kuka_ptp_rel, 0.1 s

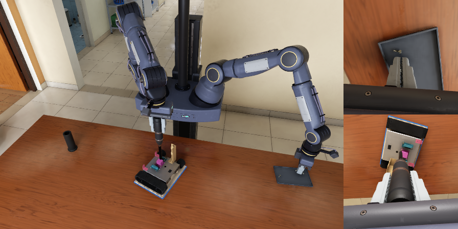R joints -40 40 -12 83 -10 68 34, 469 12 280, 1 1 -100, 1 -100 -1, 32. L joints 61 44 4 81 -21 40 -147, 321 616 22, 0 0 -100, 97 -24 0, 2. Torso joints 535. Base. Camera 1143 244 915, -76 -20 -62, -24 97 -1

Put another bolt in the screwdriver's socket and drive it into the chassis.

R: PTP_REL {A1 0.21, A2 -1.37, A3 0.65, A4 -0.36, A5 0.30, A6 1.09, A7 -1.58}
R: GRIP(0.0)
L: PTP_REL {A1 -0.34, A2 -0.74, A3 0.17, A4 0.98, A5 0.19, A6 0.28, A7 0.36}
L: GRIP(0.3)
